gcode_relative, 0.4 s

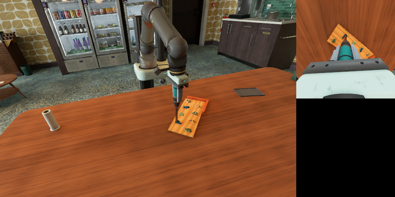R 678 -6 161, 0 3 -100, -100 -6 0, 33. Base. Camera 1218 -241 522, -84 15 -53, 22 97 -8

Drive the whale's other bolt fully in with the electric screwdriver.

G91 G1 X-0.1 Y0.0 Z-2.8 A0.0 B0.0 C0.0 S22.8
